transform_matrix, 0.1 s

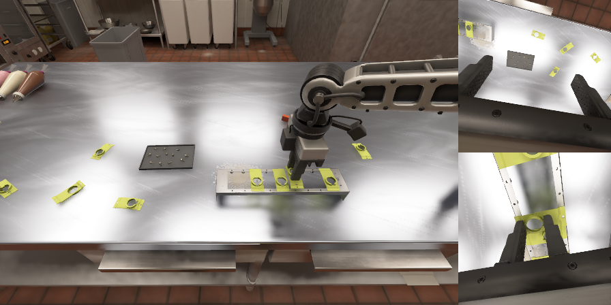R 432 -153 68, 0 0 -100, -100 -1 0, 26. L 342 217 456, 1 0 -100, 0 100 0, 110. Base. Head 0 45. Camera 121 0 435, 71 0 -71, 0 -100 0
right matrix: 0.005 -1.000 0.001 0.432 -1.000 -0.005 -0.003 -0.153 0.003 -0.001 -1.000 0.068; gripper: 0.026
left matrix: -1.000 -0.003 0.005 0.342 -0.003 1.000 -0.003 0.217 -0.005 -0.003 -1.000 0.456; gripper: 0.110
base: 0.000 0.000 0.000
head: 0.002 0.784

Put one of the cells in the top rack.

right matrix: 0.005 -1.000 0.001 0.432 -1.000 -0.005 0.001 -0.153 -0.001 -0.001 -1.000 0.061; gripper: 0.021
